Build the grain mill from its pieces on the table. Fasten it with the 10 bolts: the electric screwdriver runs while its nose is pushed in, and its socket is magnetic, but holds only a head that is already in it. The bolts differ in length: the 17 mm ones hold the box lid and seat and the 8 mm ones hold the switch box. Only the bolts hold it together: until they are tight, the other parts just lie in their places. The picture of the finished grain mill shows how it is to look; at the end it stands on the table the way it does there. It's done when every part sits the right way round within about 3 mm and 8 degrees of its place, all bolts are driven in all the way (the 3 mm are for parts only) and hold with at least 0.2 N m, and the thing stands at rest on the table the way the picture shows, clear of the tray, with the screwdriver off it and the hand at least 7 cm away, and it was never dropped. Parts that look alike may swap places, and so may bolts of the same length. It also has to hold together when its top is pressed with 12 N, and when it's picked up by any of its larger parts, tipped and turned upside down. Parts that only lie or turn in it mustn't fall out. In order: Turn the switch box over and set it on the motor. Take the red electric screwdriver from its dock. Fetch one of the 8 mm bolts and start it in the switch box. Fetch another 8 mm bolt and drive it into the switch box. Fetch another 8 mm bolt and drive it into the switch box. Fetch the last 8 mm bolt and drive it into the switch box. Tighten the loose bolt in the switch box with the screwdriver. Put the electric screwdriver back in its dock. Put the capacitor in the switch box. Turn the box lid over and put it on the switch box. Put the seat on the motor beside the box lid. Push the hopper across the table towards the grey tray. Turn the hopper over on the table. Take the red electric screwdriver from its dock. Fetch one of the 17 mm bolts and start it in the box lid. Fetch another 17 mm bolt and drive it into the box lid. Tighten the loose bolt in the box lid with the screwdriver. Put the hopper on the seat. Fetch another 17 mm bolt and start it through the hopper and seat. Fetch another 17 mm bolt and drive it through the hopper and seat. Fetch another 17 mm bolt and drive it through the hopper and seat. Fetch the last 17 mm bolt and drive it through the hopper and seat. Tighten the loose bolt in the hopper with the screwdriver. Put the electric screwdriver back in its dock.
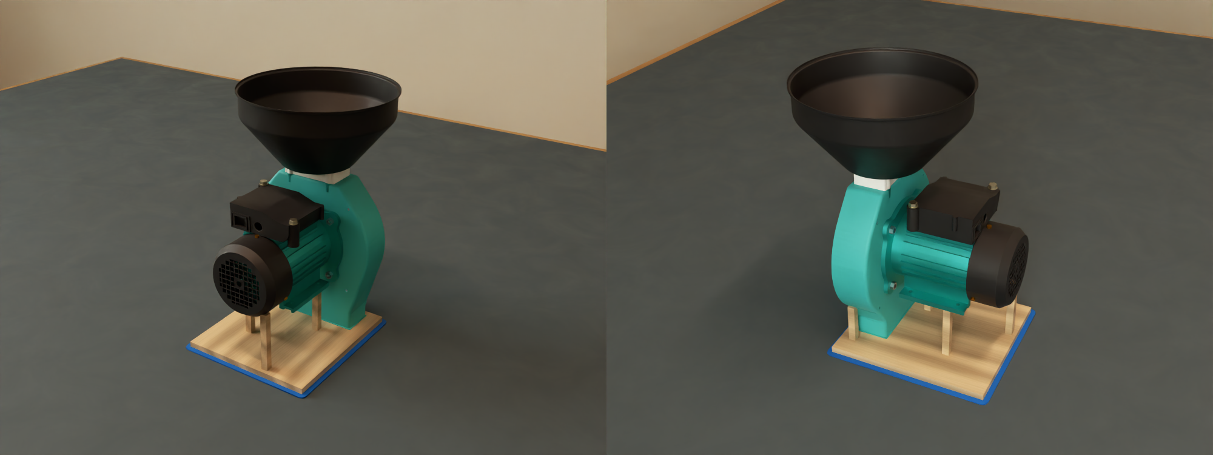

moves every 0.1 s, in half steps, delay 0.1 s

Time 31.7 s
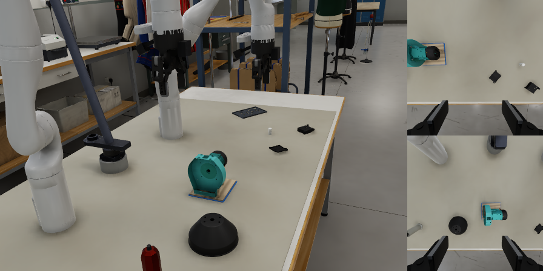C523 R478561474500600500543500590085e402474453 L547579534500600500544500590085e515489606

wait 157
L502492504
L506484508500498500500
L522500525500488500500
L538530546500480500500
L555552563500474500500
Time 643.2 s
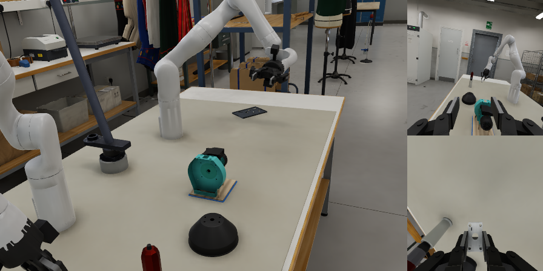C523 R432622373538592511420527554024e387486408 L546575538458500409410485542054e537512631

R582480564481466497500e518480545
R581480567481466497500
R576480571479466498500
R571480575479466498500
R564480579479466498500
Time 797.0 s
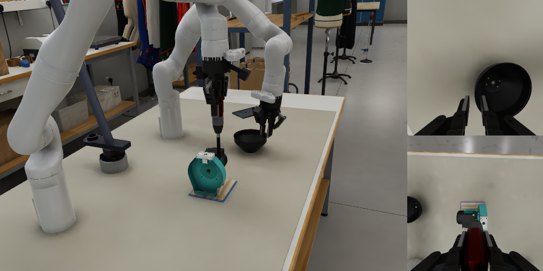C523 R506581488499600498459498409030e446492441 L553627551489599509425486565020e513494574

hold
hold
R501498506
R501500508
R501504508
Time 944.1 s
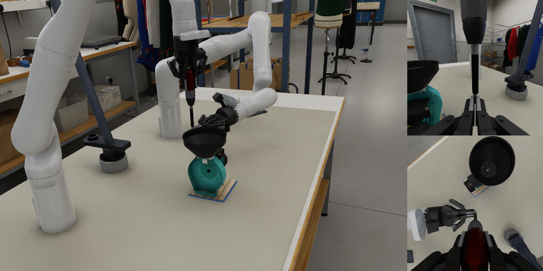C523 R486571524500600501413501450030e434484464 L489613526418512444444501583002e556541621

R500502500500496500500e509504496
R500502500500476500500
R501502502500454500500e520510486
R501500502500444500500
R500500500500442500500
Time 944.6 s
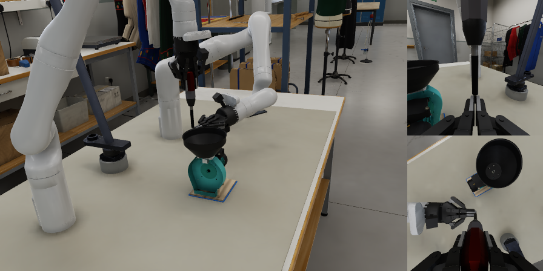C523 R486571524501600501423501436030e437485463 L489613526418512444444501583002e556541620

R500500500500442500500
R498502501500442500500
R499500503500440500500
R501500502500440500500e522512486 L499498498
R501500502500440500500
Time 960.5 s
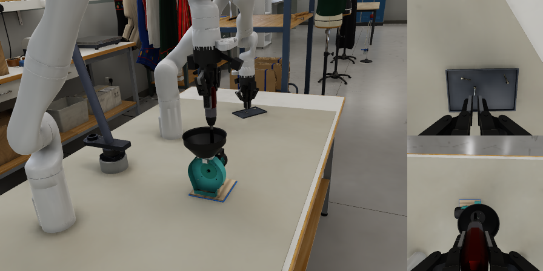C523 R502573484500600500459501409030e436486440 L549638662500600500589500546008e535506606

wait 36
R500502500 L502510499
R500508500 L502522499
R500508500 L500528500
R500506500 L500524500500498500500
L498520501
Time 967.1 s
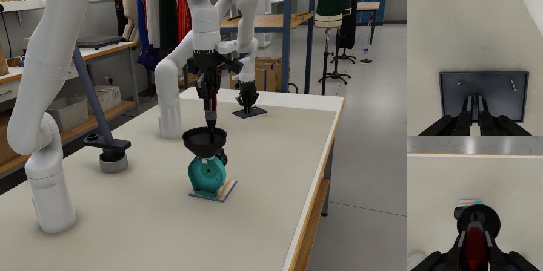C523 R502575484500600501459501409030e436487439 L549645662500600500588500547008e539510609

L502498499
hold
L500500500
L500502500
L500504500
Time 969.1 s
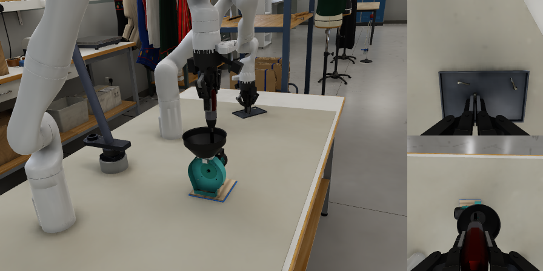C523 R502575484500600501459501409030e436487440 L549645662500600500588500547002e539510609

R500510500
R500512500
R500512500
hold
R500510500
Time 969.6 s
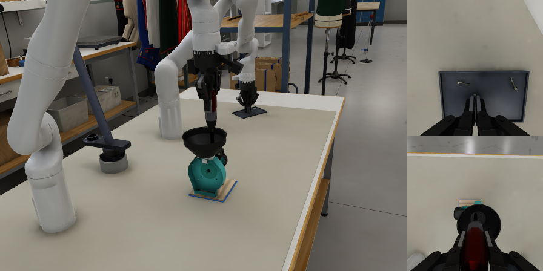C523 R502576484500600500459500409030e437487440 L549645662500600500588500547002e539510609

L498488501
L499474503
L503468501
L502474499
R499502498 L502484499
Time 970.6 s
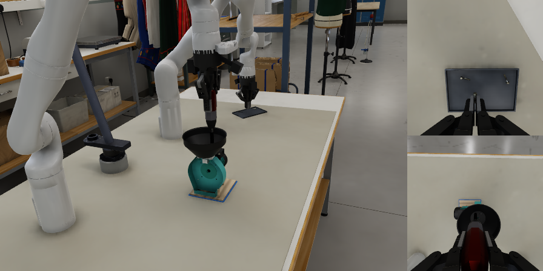C523 R502575484501600501459501409030e436486440 L549639662500600500588500547002e536507607

hold
hold
L500498500
L500488500500502500500
L501474497500504500500
L501466482497516503500
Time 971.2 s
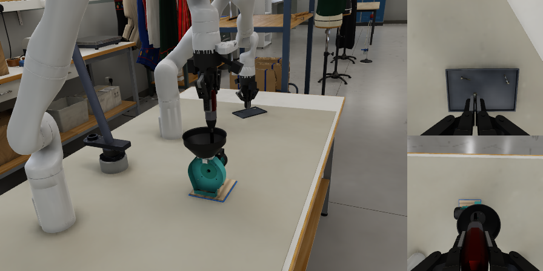C523 R502575484500600501459501409030e436486440 L549638662500600500589500547002e535506606

L500470461493532508500
L499478444490546511500e488490474
L499488435488552512500
L500490432485556511500
L498492433483556512500
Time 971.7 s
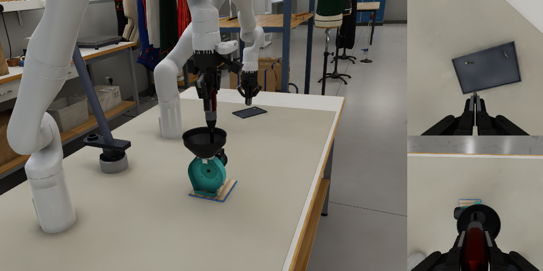C523 R502575484500600501459501409030e436486440 L548631651493600494598508517002e531502601

L498492433483556510500
R500498500 L500492432480556509500
L497490431477554508500
L499490430476554506500
L500492432476554504500
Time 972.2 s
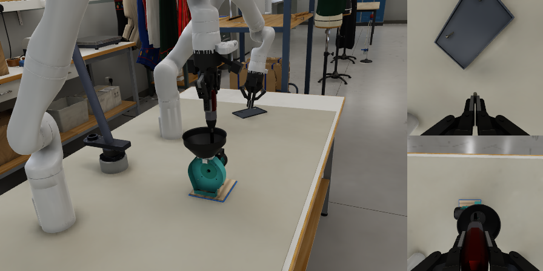C523 R502575484500600501459501409030e436486440 L547628634479597485592515464002e529500599

L500492432474554505500
L499492430471552504500
L501492429470552502500
L502490431470550501500
L499488430468550501500e511510500
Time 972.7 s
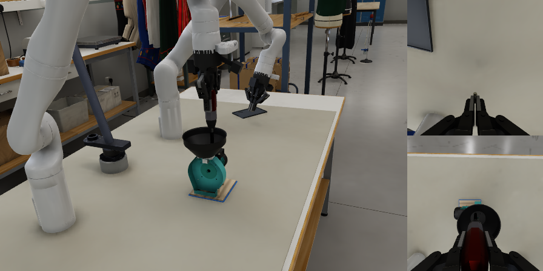C523 R502575484501600501459501409030e436486440 L547626616466591477563504422002e529501600

L500488432467548500500
L501490429466548498500
L501490434464546499500
L497492435462546498500
L492492438461544496500
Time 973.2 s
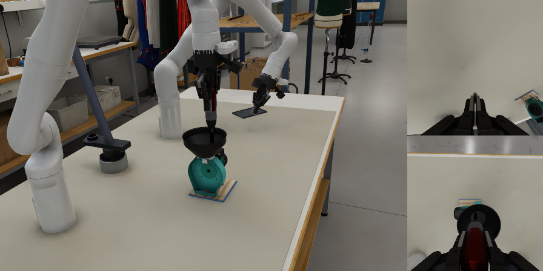C523 R502575484501600501459501409030e436486440 L547623598454583469523477405002e532503601

L489490437460544494500
L487488438460544494500
L484490439458542495500
L480490441457540493500
L477490444455538492500
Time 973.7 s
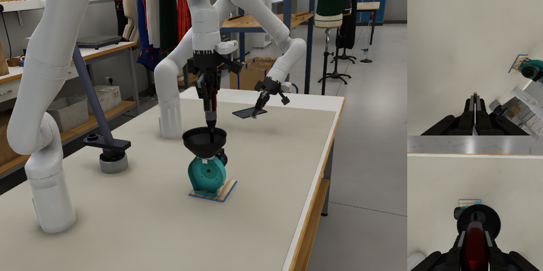C523 R502575484501600501459501409030e436486440 L544620581442571461480441422002e537508604

L473490444455536492500
L472492447455536492500
L467490447454534490500
L464490450451532489500
L459490453450530487500
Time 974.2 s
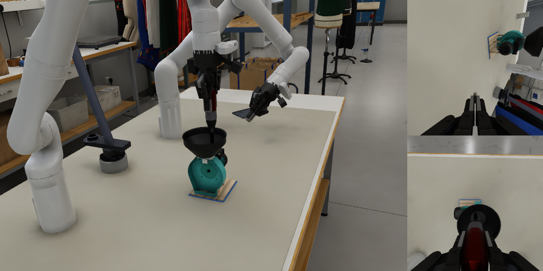C523 R502575484501600501459501409030e436486440 L537618568434560455455421459002e539511607

L457490454450530487500e512514512
L453488453449530488500
L450488457449528488500
L447490460449524488500
L447490460448522486500
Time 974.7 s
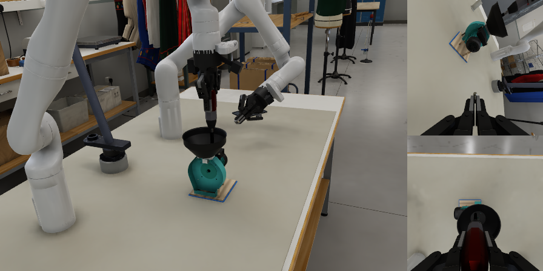C523 R502575484501600501459501409030e436486440 L526616556427546450442420512002e542515612

L447490460447522484500
L448490458447520484500
L447492460447518484500
L449490459445516485500
L448488458444516483500
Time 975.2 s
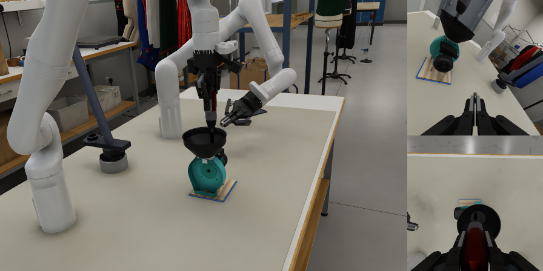C523 R502575484501600501459501409030e436486440 L512614545422531446439446558002e547522618

L448488458444514483500
L446488458447510484500
L449492459452506486500
L450494461465504490500e520540500
L451498465477504493500
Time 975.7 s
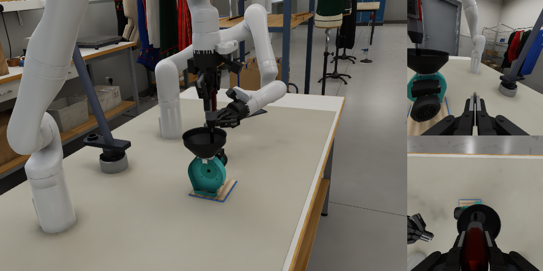C523 R502575484501600501459501409030e436486440 L498612533419516444442490581002e553535623

L458502471487502495500
L469504481
L482502490
hold
L500502500
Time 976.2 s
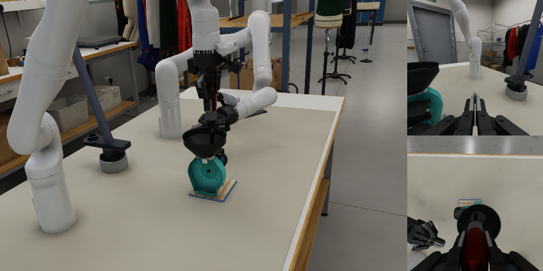C523 R502575484501600501459501409030e436486440 L489612526418512444444502583002e556540620

hold
hold
hold
hold
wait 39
R500488500
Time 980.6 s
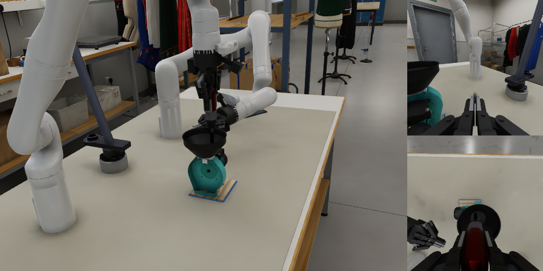C523 R502575484501600501459501409030e436486440 L489612526418512444444501583002e556540620

R500472500
R500448500
R498432501
R498426505501502502500
R493432514501506502500
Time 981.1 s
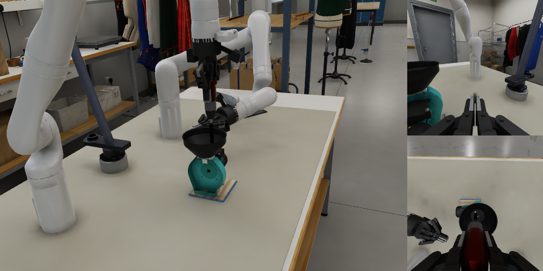C523 R501566484501600501459501409030e435485441 L489612526418512444444501583002e556540620

R484452538498516501500
R474476569498530501500e483486556
R465496593500538500500e475482577
R463506598499542498500e472484579
R463512598499542498500e474488573
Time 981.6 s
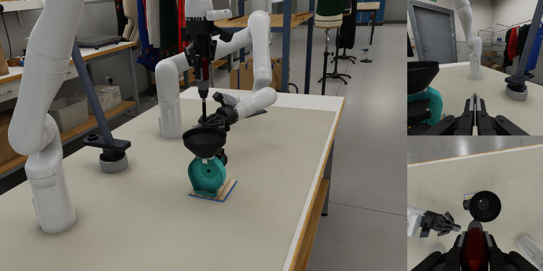C523 R496556497500600501442500419030e432483452 L489612526418512444444501583002e556540620

R462524596500542500500e477492572
R467532587500540500500e480496564
R470536575500534500500
R479534556500524500500
R489530529502512499500
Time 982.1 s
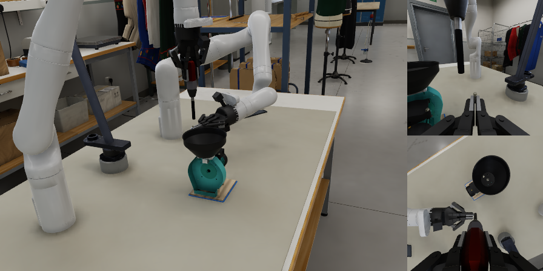C523 R487563520500600500416500445030e427481470 L489612526418512444444501583002e556540620

R497522508502504499500
hold
hold
R500498500500500500500
hold
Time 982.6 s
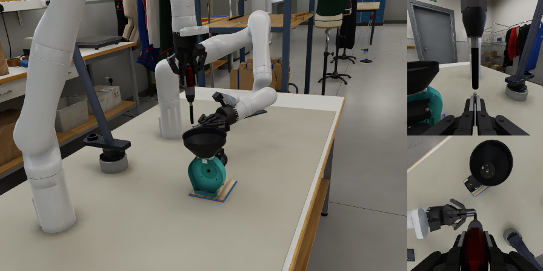C523 R486568524501600501413501450030e427482471 L489612526418512444444501583002e556540620

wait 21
R500500500
R502506499
R502510499
R500510500
R500506500
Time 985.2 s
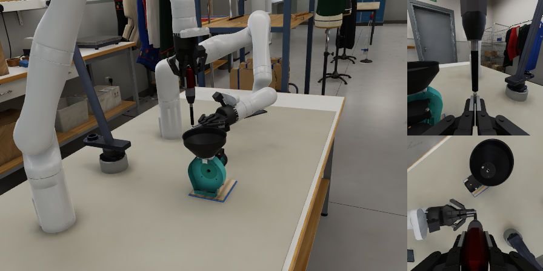C523 R486569524500600500413501450030e428482471 L489612526418512444444501583002e556540620

hold
R500502500
R500502500
R500504500500484500500e509502491 L500498500
R500504500500456500500e525508473
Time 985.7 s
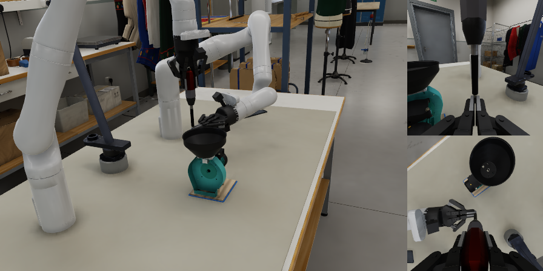C523 R486570524501600500414501449030e428482471 L489612526418512444444501583002e556540620

R500502500500436500500e539514460
R500502500501430502500e548518456
R500502500501430502500e554524454
R500504500501428502500e562532452
R500502500501428502500e569540453
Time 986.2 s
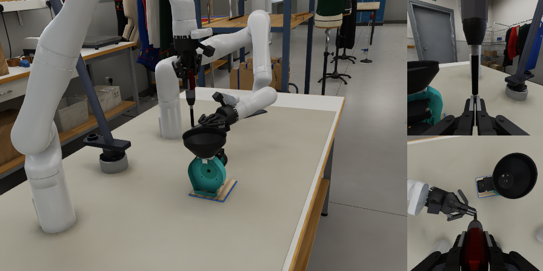C523 R486571525501600500450500413030e437485462 L489612526418513444444501583002e556540620

R501502502501426502500e575548457
R501502502501426502500e579558462
R500502500501438502500e572556470
R502500499501478502500
R502500499501512502500
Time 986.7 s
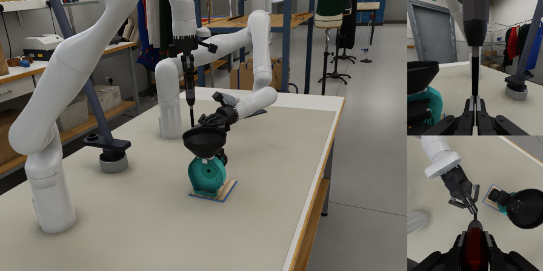C523 R486571525501600500513500401030e455497452 L489612526418513444444501583002e556540620

R500500500501518502500
hold
hold
hold
hold
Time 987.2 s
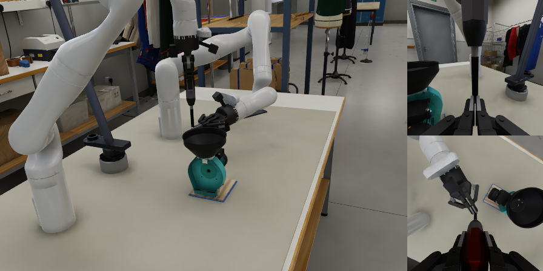C523 R486571525500600501506501400030e456498452 L489612526418512444444501583002e556540620

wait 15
R498496501
R498496501500520500500e476480511
R500496500500548500500e447458524
R500498500500568500500e432450535
R500496500500576500500e432454539
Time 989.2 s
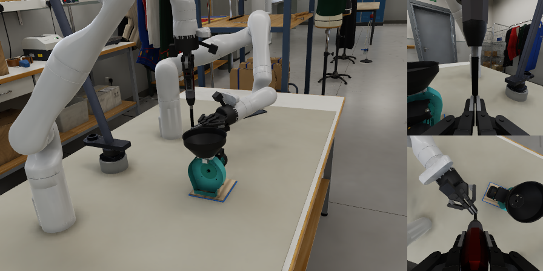C523 R486571525500600500490500400030e450494454 L489612526418512444444501583002e556540620

R500496500500558500500e450468531
R500496500500526500500
hold
hold
hold
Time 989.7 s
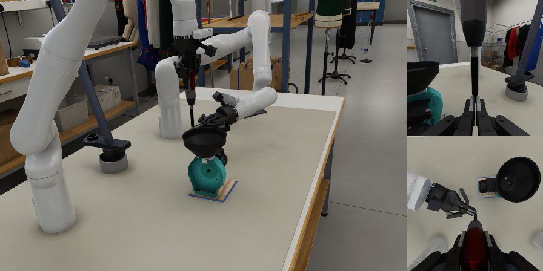C523 R486571525500600500453500412030e441487460 L489612526418512444444501583002e556540620

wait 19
R500498500
R500500500
hold
L500500500500500500508
hold
hold
hold
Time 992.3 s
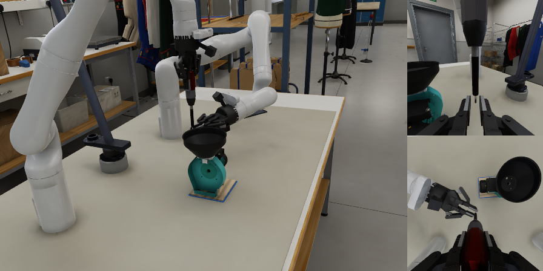C523 R486571525500600500453500412030e441487460 L489612526418512444444501583013e556540620

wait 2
R500494500
R500480500
R499464494 L503500503
R502452479 L517498512
R505448458500498500500 L534498522502500499500
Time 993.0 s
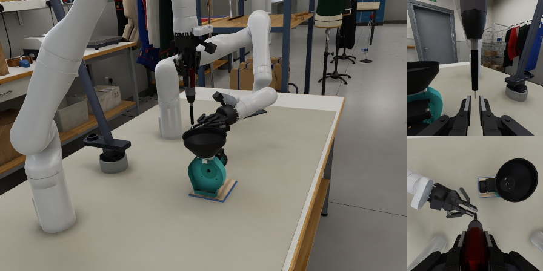C523 R486567524500600501453500412030e440487460 L489612527418512444444501583014e556540620

R510444434500496500500 L552498533507500501500
R510444416500496500500 L564500544516500502500
R513454408500496500500 L576506556529498500500
R514468406500496500500 L583512561538496501500
R516484400500496500500e473492455 L589516565544496500500e474448486
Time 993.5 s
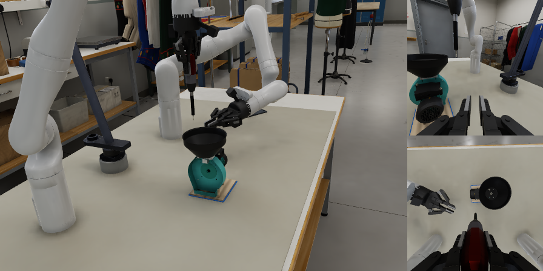C523 R489554507500600501456501410030e432483452 L503612537419518445443491582014e552533625

R514496404500496500500 L588518563546494499500
R508516422 L587516562544494500500
R503530448498498501500 L586518564544492500500
R501548473 L581516569545490497500
R500558489 L576516571545488497500
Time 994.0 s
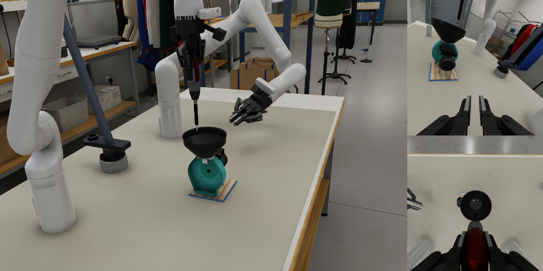C523 R491555485500600501458501409030e425481442 L526616554422539451438461568014e547523622

R500560496 L567520575544488495500
R500552500e506504489 L560520578542486496500
R501538502 L553518584542484496500
R501524502 L547516590543484494500
L539514596542482492500e482474490
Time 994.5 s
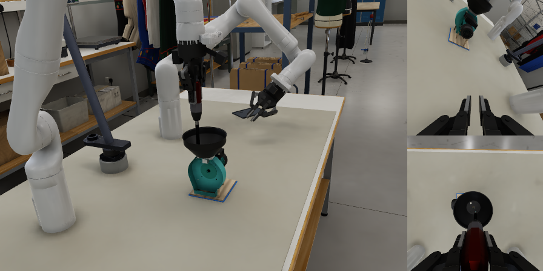C523 R491570484500600500458500409030e427482440 L544620577430561462428440536014e543517620

L532514600541480493495
R500498500 L522516602541480493500
L515516605540480491500
L512514609539478489500
L513512611539476489500
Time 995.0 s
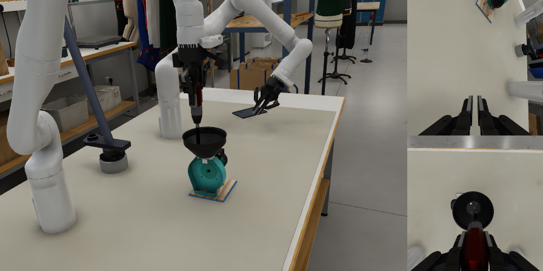C523 R492571484500600500458500409030e427482440 L550623601440575474421438503008e539512620

L511512607536476488500
L511514607535476486500
L513516611535474486500
L511516611535472486500
L513514612535472484500
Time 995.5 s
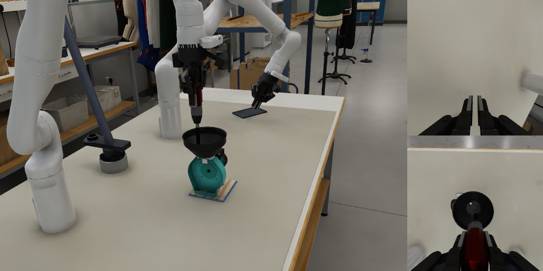C523 R492571484500600500459500409030e427482440 L553627630453587488419452466008e534506623

L514512610532474483500
L513512611531472482500e489490500
L513512611530472480500
L514514608530472478500
L512518604528474479500
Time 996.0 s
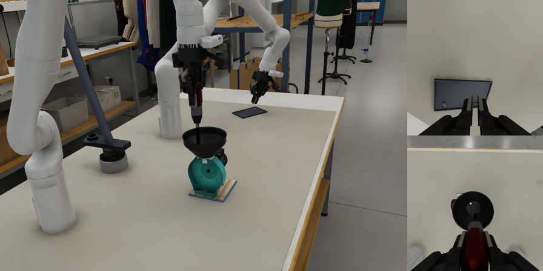C523 R492571484500600500459500409030e427482440 L556630659468595504427478435008e531504625

L507520584521478484500
L503524560514484487500
L500526533509492491500
L497524512
L498516501
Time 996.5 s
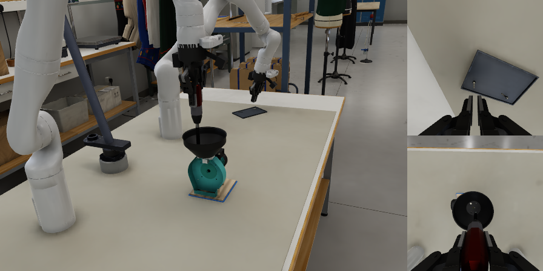C523 R492571484500600500459500409030e427482440 L557635679479597515439499421008e532505628

hold
L499500498
hold
hold
hold
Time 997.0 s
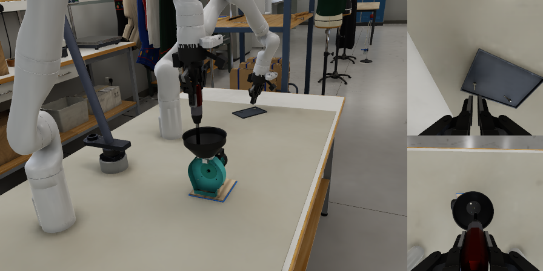C523 R492571484500600500459500409030e427482440 L557637679479597516439499421008e532506628

hold
hold
hold
hold
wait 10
R500500500
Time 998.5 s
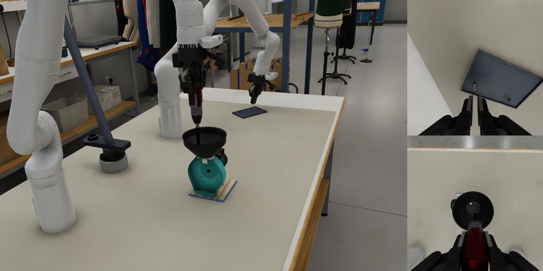C523 R492571484500600500459500409030e427482440 L557637679479597516438499421008e532506628

R499502498
R501504497
hold
R500502500
hold
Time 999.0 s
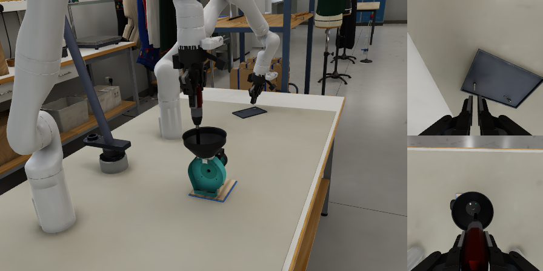C523 R492572483500600500458500409030e427482440 L557637679479597516438499421008e532506628

R498502501
R500502500
hold
hold
hold
hold
